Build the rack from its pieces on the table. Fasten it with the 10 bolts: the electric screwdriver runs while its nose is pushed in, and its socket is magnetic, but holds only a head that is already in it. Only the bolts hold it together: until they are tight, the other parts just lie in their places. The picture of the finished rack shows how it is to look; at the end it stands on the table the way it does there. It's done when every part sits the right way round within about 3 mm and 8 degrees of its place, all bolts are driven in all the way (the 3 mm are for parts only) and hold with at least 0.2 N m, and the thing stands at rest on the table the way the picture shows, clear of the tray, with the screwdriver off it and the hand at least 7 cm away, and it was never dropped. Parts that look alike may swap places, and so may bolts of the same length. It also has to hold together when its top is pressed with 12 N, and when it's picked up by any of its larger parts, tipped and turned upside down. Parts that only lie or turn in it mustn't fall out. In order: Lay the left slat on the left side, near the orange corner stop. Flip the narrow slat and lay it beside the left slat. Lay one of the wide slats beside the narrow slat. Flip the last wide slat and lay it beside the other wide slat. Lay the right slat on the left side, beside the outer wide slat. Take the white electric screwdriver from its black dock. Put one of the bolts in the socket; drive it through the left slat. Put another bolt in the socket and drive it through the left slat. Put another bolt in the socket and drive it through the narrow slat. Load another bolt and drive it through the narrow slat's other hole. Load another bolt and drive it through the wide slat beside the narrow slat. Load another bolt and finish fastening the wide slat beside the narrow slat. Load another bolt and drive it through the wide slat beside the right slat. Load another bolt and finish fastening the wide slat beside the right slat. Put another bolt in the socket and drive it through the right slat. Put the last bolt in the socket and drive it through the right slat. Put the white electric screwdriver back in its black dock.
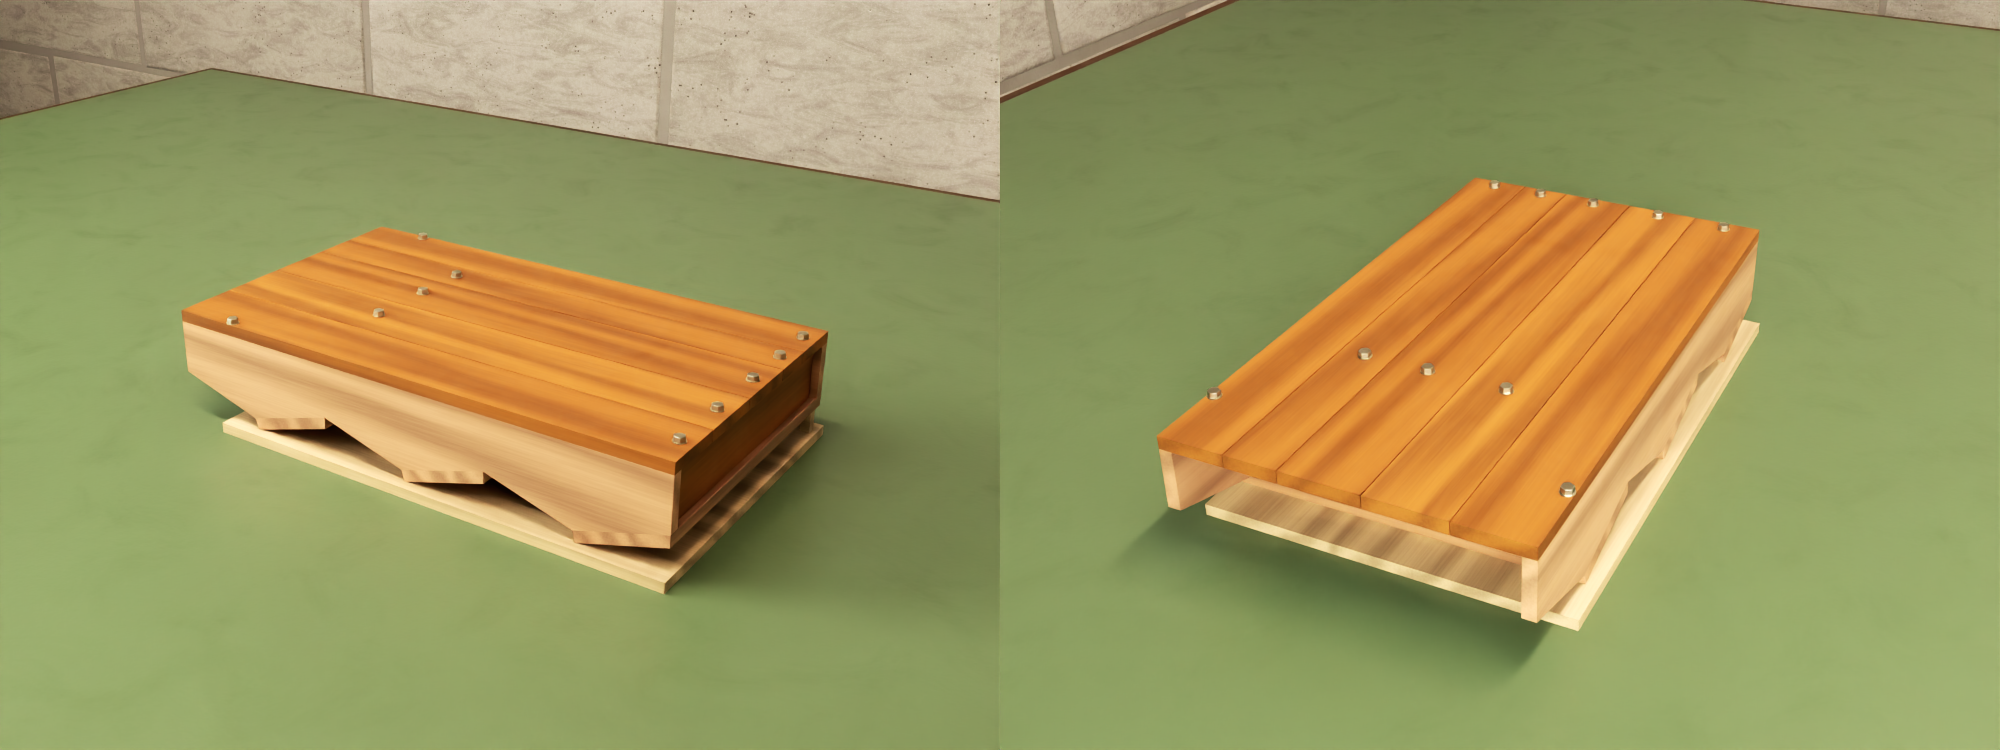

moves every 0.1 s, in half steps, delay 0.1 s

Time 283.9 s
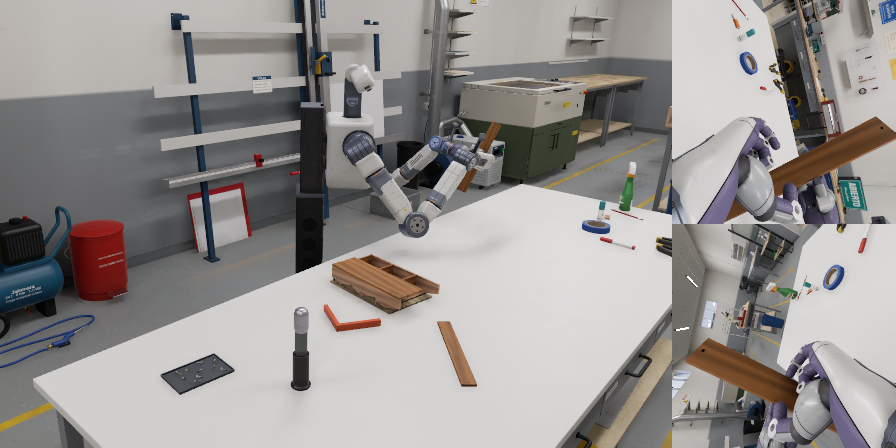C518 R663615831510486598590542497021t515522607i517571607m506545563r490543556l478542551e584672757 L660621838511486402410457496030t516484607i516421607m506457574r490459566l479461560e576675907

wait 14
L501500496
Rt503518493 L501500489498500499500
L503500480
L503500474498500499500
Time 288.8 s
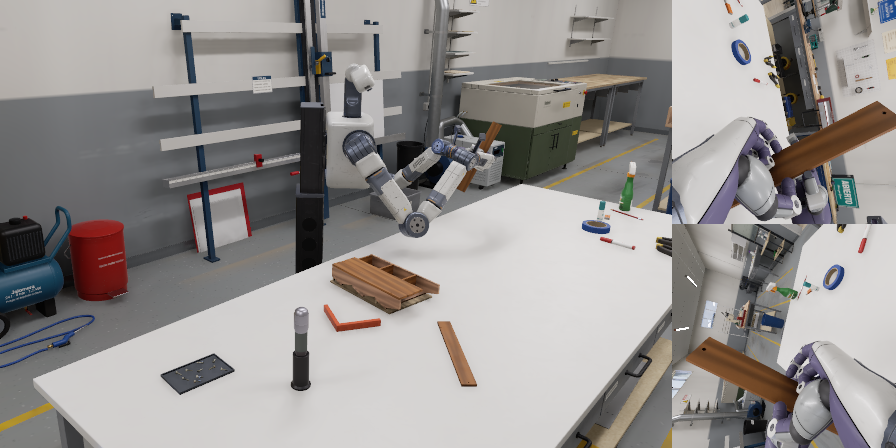C518 R663615831510486598590543497021t516522607i517571607m506545563r490543556l478542551e584672757 L661621827510482402410457499021t516478606i517429607m506457572r490459564l479461557e578675903

Lt501486496i502515494m500500497r500500497l501499498
Lm500500497l501499498
Lt501483494i503518493m500500497r500500497l500500498
Lm500500497l500500498
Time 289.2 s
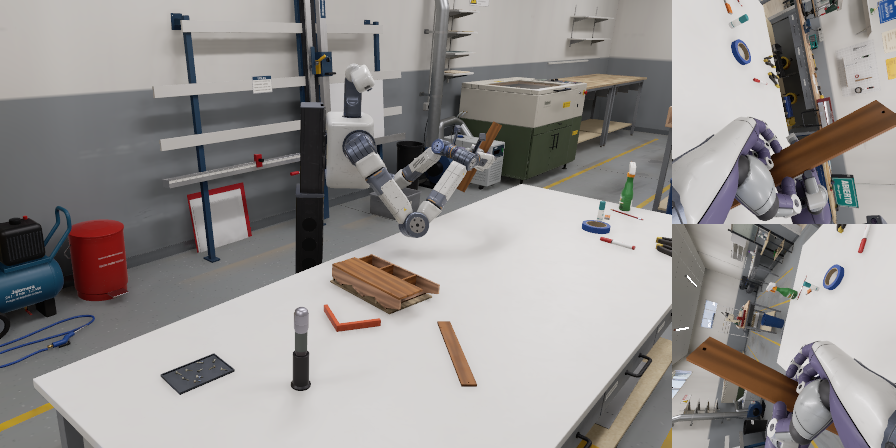C518 R663615831509486598590543498021t516522607i517571607m506545563r490543556l478542551e584672757 L661621828510482402410457499020t517478606i517429607m506457569r490459561l480460555e578675903

Lm500500497r500499497l500500498
Lm500500497l500499498
Lm500499498
Lm500499498r499499498l500499499
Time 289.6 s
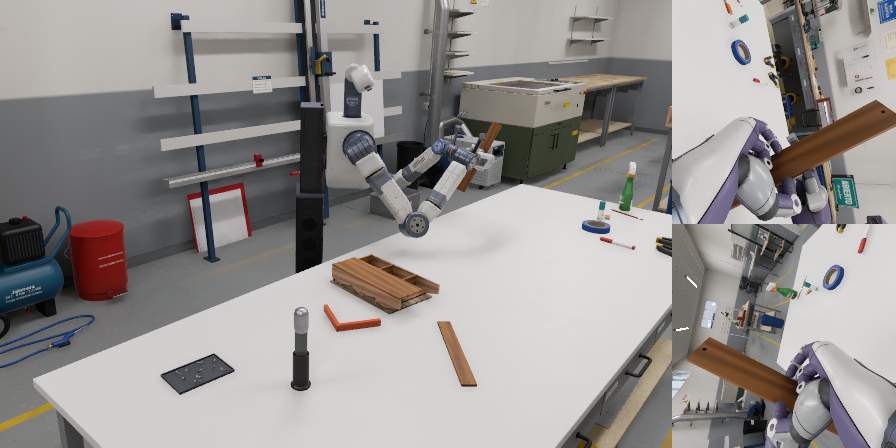C518 R663615831510486598590543497021t516522607i517571607m506545563r490543556l478542551e584672757 L661621828510482402410457499020t517478607i517429608m506456565r490459558l479460553e578675903

Lm500499499l500499499
Lr500499499
hold
Lr500499500
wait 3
Rt501516494i503485493
Rt500507498i501493497
Rt500499500i500501500
Rt499497500i499503500
Rt499495500i499505500
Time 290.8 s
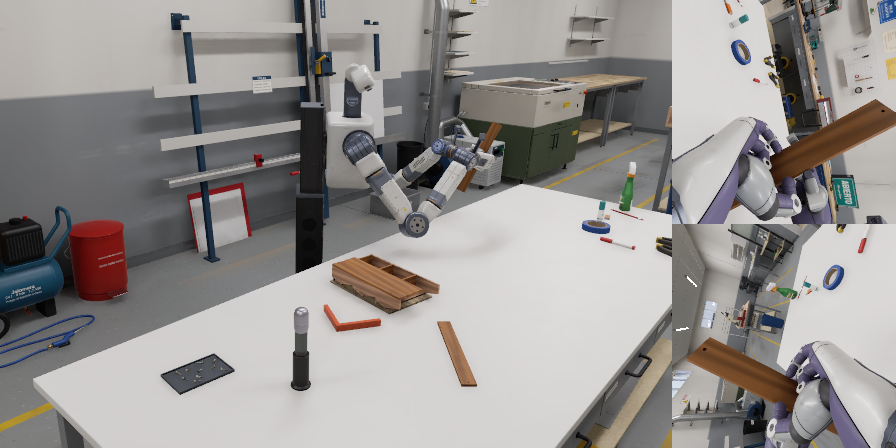C518 R663615831510486598590543497022t516522607i517571607m506545563r490543556l478542551e584672757 L661621828510482402410457499021t517478607i517429608m506455563r490457556l479458551e578675903

Rt499494500i499506500m500499504r500498502l500499501
Rm500500506r500498506l501498505
Rm500500506l500499504
Rt501500500m500500506l501498503
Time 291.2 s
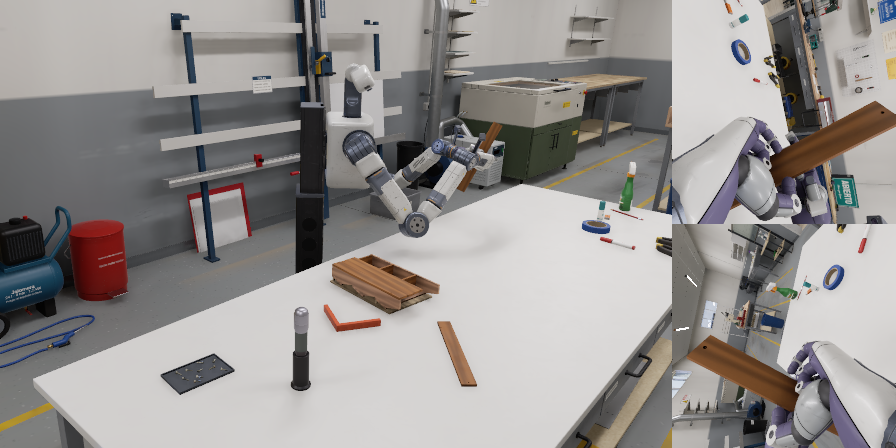C518 R663615831510486598590542497031t515515607i516578607m506544568r490540560l478540554e584672757 L661621827510482402410457499021t517478607i517429608m506455563r490457556l479458551e578675903

Rm500499505r500500502l500499504
Rr500500502
Rr500500502l500501503
R499500498m500500501r500500502l501500502
